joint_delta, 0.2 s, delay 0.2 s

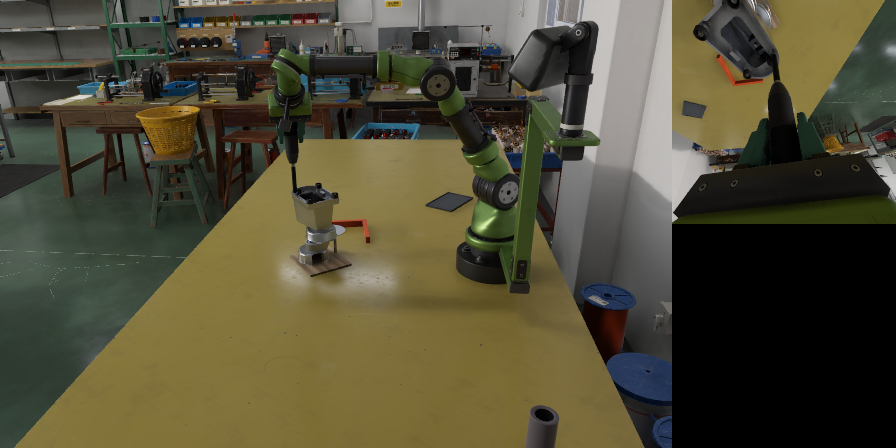R joints -30 28 -28 63 -54 103 49, 494 -6 337, 17 -55 -82, 96 28 1, 37. Camera 173 1244 648, 16 -91 -39, -99 -16 -4

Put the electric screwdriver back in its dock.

R500501502510505490510463
